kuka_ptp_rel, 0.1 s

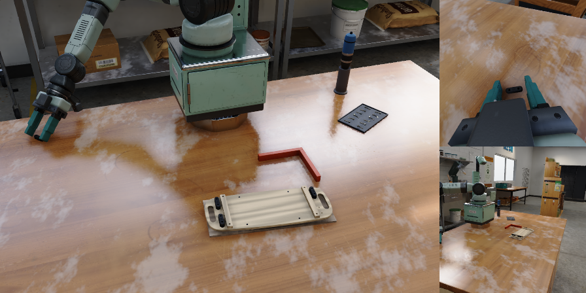R joints 152 88 50 105 -18 -3 -80, -28 -551 781, 55 -57 -62, -72 -69 0, 51. Camera 1178 -361 1541, -77 24 -59, 30 95 0

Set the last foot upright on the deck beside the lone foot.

PTP_REL {A1 0.07, A2 -0.32, A3 0.00, A4 0.41, A5 0.09, A6 -0.16, A7 0.11}
